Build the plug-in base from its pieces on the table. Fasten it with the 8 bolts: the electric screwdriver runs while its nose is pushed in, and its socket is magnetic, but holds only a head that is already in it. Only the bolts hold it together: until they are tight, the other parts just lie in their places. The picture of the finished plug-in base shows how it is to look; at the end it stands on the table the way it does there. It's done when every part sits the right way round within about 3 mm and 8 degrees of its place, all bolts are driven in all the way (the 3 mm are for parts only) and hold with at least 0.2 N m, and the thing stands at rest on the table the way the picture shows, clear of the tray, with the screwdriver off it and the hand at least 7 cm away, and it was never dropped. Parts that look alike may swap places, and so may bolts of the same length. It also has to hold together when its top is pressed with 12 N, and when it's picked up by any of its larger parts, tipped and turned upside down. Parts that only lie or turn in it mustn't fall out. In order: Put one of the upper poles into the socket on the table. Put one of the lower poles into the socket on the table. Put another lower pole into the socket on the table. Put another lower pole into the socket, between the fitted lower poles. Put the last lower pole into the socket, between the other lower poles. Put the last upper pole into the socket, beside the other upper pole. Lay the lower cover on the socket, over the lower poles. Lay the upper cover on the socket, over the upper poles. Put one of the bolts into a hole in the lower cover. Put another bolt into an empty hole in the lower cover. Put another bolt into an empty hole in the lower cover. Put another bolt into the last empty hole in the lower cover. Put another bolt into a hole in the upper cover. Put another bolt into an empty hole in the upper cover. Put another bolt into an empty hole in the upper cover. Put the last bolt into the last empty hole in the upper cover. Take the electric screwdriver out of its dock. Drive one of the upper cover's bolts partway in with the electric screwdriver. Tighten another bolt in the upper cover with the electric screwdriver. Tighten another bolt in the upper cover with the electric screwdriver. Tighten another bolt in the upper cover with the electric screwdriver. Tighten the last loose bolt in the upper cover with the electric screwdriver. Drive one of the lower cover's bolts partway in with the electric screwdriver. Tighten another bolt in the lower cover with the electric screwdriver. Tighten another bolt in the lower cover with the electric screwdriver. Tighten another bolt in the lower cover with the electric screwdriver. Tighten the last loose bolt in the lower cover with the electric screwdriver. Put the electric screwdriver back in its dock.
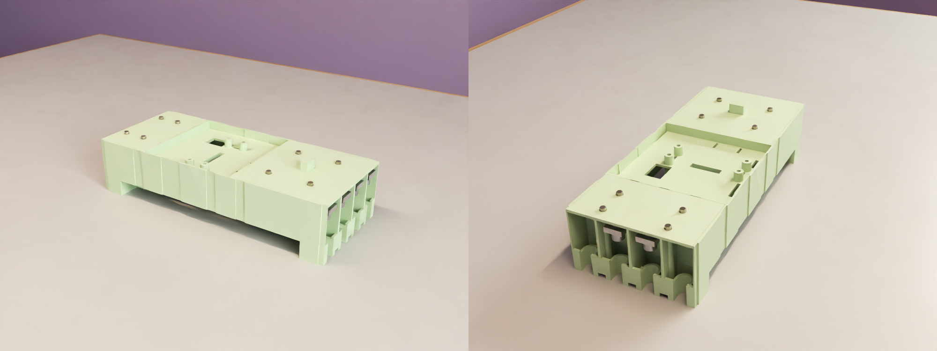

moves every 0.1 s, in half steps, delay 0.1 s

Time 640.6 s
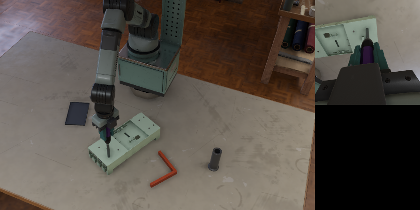C547 R462789477500600500432500427027e472685543

R500488500500498500500
hold
hold
hold
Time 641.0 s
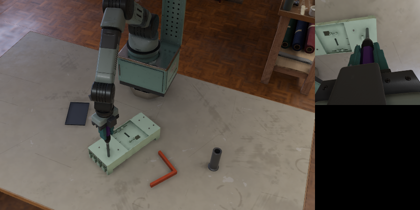C547 R462788477500600500434500425027e472684544

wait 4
R500496500
R503492502
R508484507
R519480520500502500500
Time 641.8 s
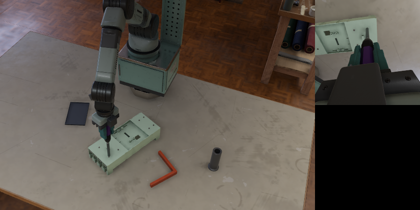C547 R462787477500600500434500425027e472684544

R532482536500506500500
R540492543500508500500
R532504534500506500500
R522508519501504498500
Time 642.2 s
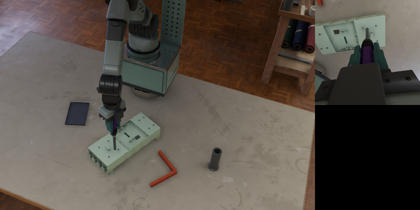C547 R469785484500600500431500428027e476678549

R511506509
R504502500
hold
hold
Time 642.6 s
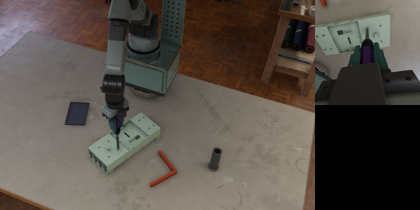C547 R471786486500600500430500429027e477677550

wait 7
R500502500
R500506500
R500510500
R498512499
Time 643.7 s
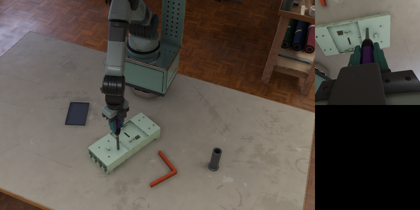C547 R471787486500600500430500429027e477678549

R498510499
R499508502
R501510503
R501510503
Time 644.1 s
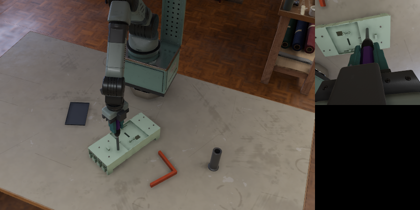C547 R471789485500600500430500429027e477678549

R501510503
R502512501
R502512501500500500500
R502512501
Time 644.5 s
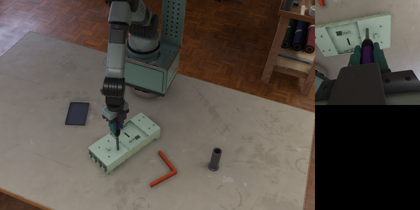C547 R471789485500600501430501429026e477679548

hold
R500508500
hold
hold
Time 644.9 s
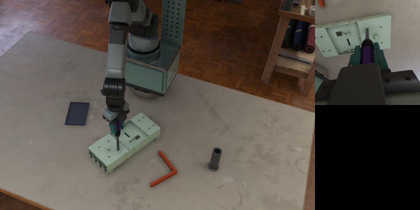C547 R471790486500600500430500429027e477679548

hold
R500506500
hold
hold
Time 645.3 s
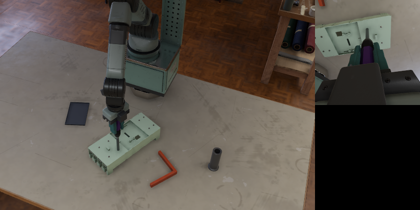C547 R471790486500600501430500429027e477679548

R500508500
hold
R502508501
hold
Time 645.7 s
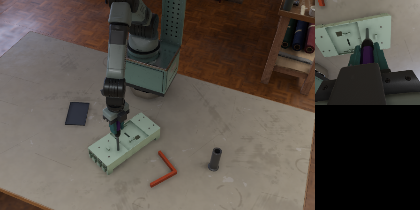C547 R471790486500600501430500429027e477679548

R500508500
hold
hold
R500508500
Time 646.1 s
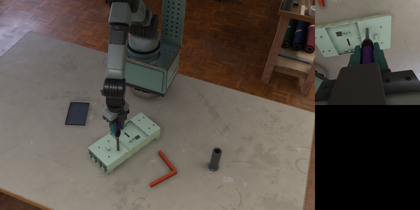C547 R471790486500600501430500429027e477679548

hold
hold
hold
hold
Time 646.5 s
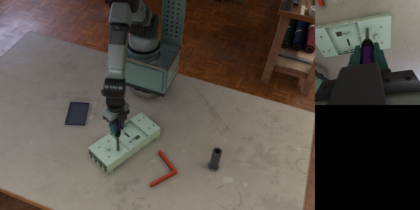C547 R471790485500600501430500429027e477679548

hold
hold
hold
hold
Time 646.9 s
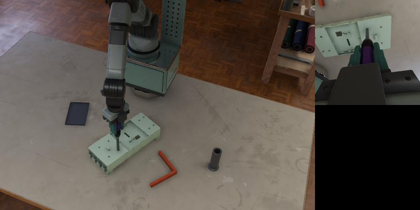C547 R471790486500600501430500429027e477679548

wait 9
R500504500500498500500
R498498499498492499500
R500492500498490499500
R500490500
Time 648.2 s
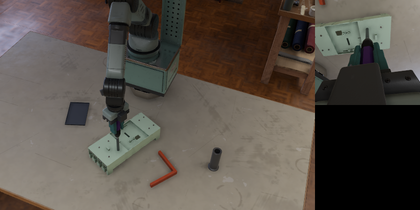C547 R471789485500600501432501426027e477679548

R501490498
hold
R499496502
hold
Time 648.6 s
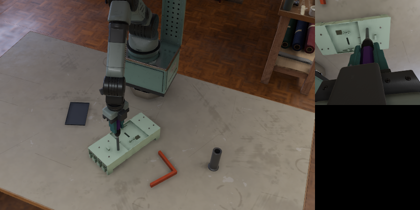C547 R471788485500600500433500425027e477678549

R500498500
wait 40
R500498500
R500494500
R504484497
R516476493
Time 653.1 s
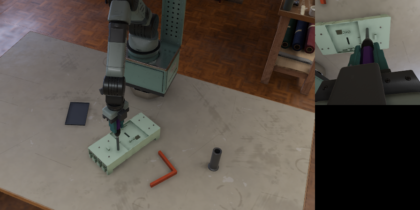C547 R471788485500600500433500425027e477678549

R538474482
R562476471
R588482462e550508480
R599486461
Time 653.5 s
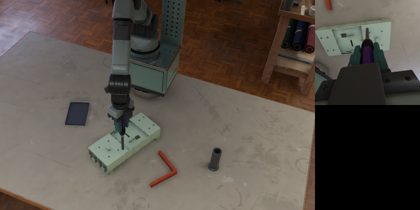C547 R478783482500600500433500425027e480677549

R609484465
R606484470
R614482476
R613484483
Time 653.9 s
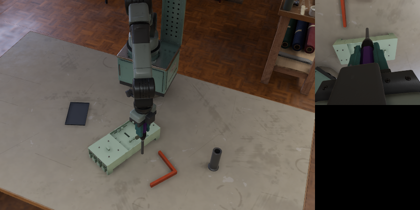C547 R500780475500600500433500425027e492680544

R613484490
R610486495
R610488500
R608492503
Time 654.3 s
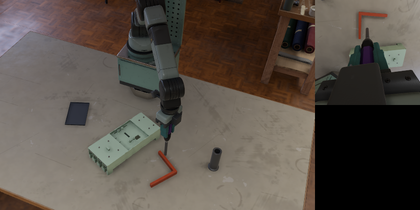C547 R524777472500600500433500426027e503682542

R605490504
R605488508
R610486513
R611488518
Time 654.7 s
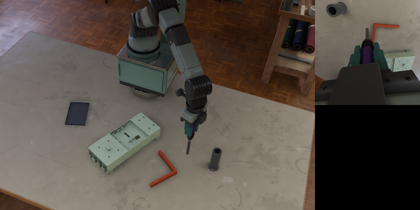C547 R546775473500600500433500426027e514686542

R608490524
R596496526
R575508521
R551526515
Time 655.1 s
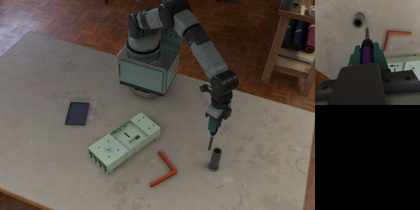C547 R568773478500600500433500426027e525690543

R525544505
R509558500
R503564499
R500568500
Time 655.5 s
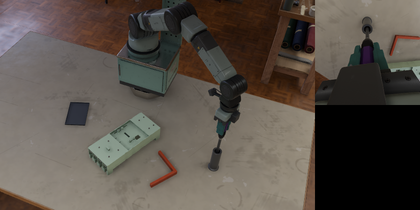C547 R575782479500600500433500426027e530694541

R498568499
R498562499
R501554498
R503540499
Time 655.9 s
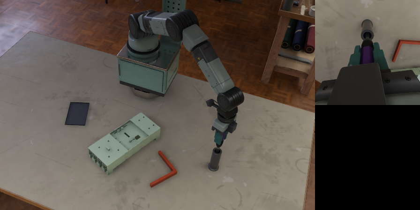C547 R575796479500600500433500426027e532700538

R502524501
R500508500
R500502500
hold
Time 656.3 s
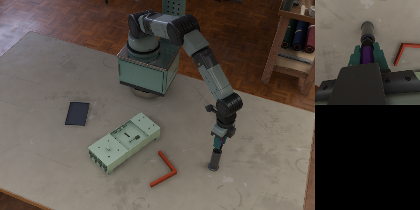C547 R575802479500600500433500425027e533703536

hold
R500498500502500501500
hold
hold
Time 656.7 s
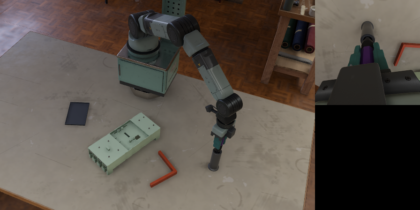C547 R575802479500600501433500426027e533704536

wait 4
R501500498
R499502497
R498508499
R498510499
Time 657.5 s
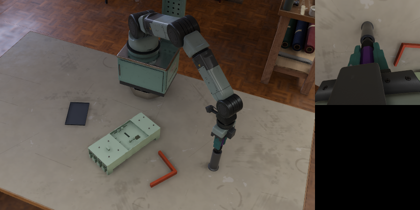C547 R575803479500600501433500426027e533704536

R501512498
R501508498
R500506500
R501504498
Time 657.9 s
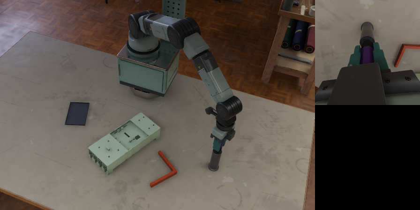C547 R575805479500600501433500426027e533706535

hold
R501502498498500499517
R500500500500500500500
hold
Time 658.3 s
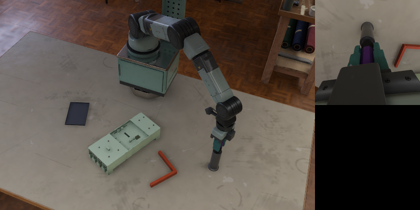C547 R575805479500600501433500426035e533706535

hold
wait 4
R500498500
R500492500
R500478500
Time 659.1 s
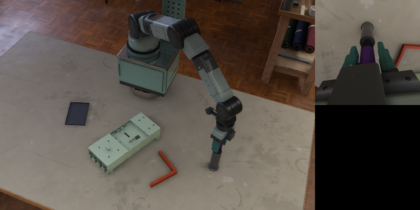C547 R575805479499600501433501426044e533706535

R500460500
R501442498
R504428497
R503422499
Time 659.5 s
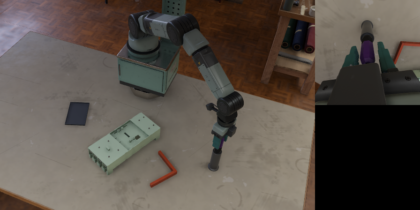C547 R575798479499600501433501426044e532702537

R500426500
R497438501
R497452501
R497474501
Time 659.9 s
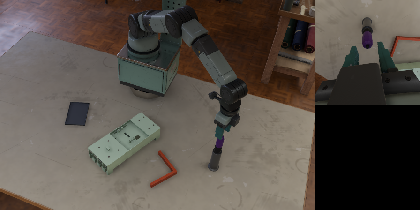C547 R575782479500600501433500426044e530696540

R498490499
R500498500
hold
hold
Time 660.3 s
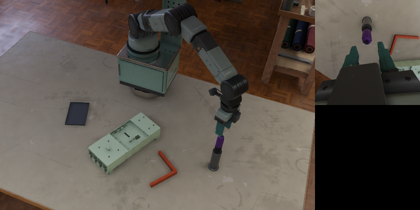C547 R575779479499600501433500426044e530695541

hold
hold
hold
hold
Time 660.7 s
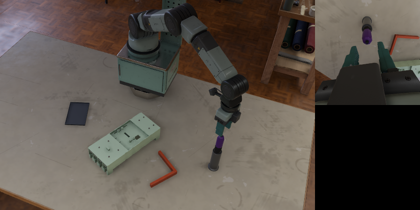C547 R575779479499600501433500426044e530695541

hold
hold
hold
hold
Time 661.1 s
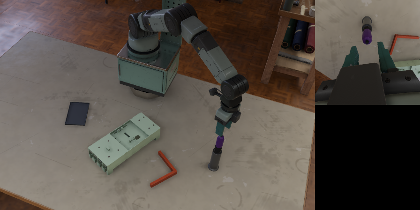C547 R575779479499600501433500426044e530695541

done
